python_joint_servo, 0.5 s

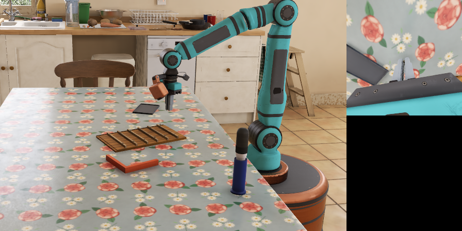R joints 28 -7 124 0 63 -29, 487 -229 804, 0 1 -100, -2 100 1, 6. Base. Camera 1828 1266 1395, -64 -70 -30, -74 67 3
arm.servo_j([0.497, -0.123, 2.161, 0.003, 1.099, -0.515])
arm.gripper.move(0.006)
base.move(0.000, 0.000, 0.000)

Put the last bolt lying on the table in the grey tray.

arm.servo_j([0.634, -0.045, 2.068, 0.009, 1.116, -0.104])
arm.gripper.move(0.003)
